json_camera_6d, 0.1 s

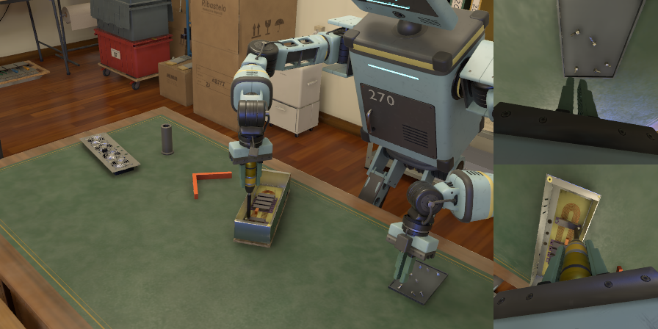R 9 48 1510, -2 88 48, -95 13 -27, 32. L 383 276 1331, -19 94 27, 62 33 -72, 8. Base. Camera 918, 2 -88 -48
{"right": {"position": [0.009, 0.048, 1.510], "rotation": [0.297, 0.463, -0.835, -0.955, 0.129, -0.268], "gripper": 0.032}, "left": {"position": [0.383, 0.276, 1.331], "rotation": [0.766, -0.033, 0.642, 0.615, 0.329, -0.716], "gripper": 0.008}, "base": [0.000, 0.000, 0.000]}

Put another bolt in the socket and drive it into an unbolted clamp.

{"right": {"position": [0.008, 0.052, 1.513], "rotation": [0.297, 0.467, -0.833, -0.955, 0.127, -0.270], "gripper": 0.000}, "left": {"position": [0.382, 0.276, 1.331], "rotation": [0.766, -0.035, 0.642, 0.615, 0.329, -0.716], "gripper": 0.018}, "base": [0.000, 0.000, 0.000]}
